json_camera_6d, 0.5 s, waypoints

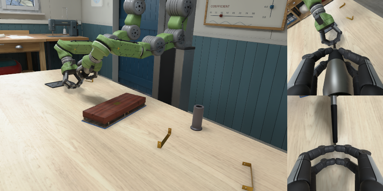R -377 -43 1313, 34 93 -16, -76 17 -62, 0, tips 18 -7 130, 18 6 131, -18 6 130, -18 -6 130. L -298 -111 1196, -50 41 76, 86 26 43, 12, tips 18 15 144, 18 -13 144, -18 -13 145, -18 15 144. Base. Camera 423, 5 -95 -32
{"right": {"position": [-0.377, -0.043, 1.313], "rotation": [0.548, -0.336, -0.766, -0.763, 0.173, -0.622], "gripper": 0.000, "thumb": [0.018, -0.007, 0.130], "index": [0.018, 0.006, 0.131], "middle": [-0.018, 0.006, 0.130], "ring": [-0.018, -0.006, 0.130]}, "left": {"position": [-0.298, -0.111, 1.196], "rotation": [0.023, -0.877, 0.480, 0.865, 0.259, 0.431], "gripper": 0.012, "thumb": [0.018, 0.015, 0.144], "index": [0.018, -0.013, 0.144], "middle": [-0.018, -0.013, 0.145], "ring": [-0.018, 0.015, 0.144]}, "base": [0.000, 0.000, 0.000]}

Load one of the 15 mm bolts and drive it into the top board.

{"right": {"position": [-0.377, -0.044, 1.313], "rotation": [0.548, -0.336, -0.766, -0.763, 0.173, -0.622], "gripper": 0.000, "thumb": [0.018, -0.005, 0.129], "index": [0.018, 0.003, 0.130], "middle": [-0.018, 0.003, 0.129], "ring": [-0.018, -0.004, 0.128]}, "left": {"position": [-0.297, -0.110, 1.199], "rotation": [0.022, -0.877, 0.480, 0.864, 0.258, 0.431], "gripper": 0.000, "thumb": [0.017, 0.000, 0.137], "index": [0.021, 0.011, 0.132], "middle": [-0.015, 0.012, 0.132], "ring": [-0.015, -0.011, 0.130]}, "base": [0.000, 0.000, 0.000]}
